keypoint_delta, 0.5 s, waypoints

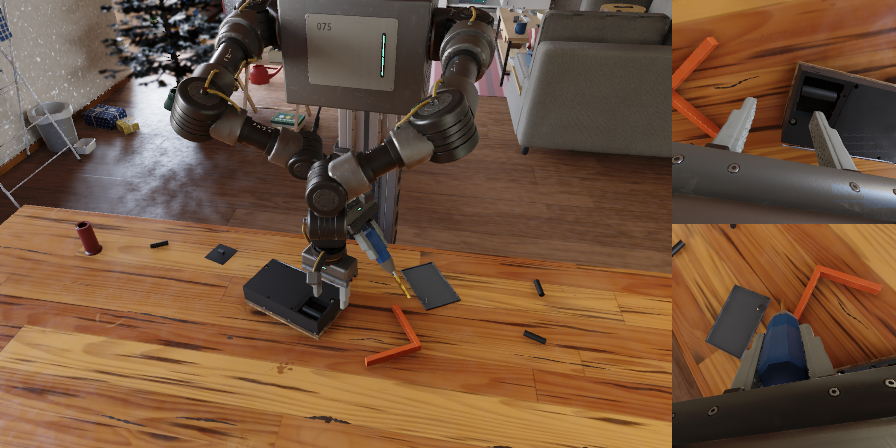R 85 731 830, 53 76 -37, -58 0 -81, 34. L -24 772 721, 0 100 -1, -84 1 54, 58. Base. Camera 892, -1 62 78, 100 2 0

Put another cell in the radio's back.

R501499500479501472519501527 L665508446501501501499501499
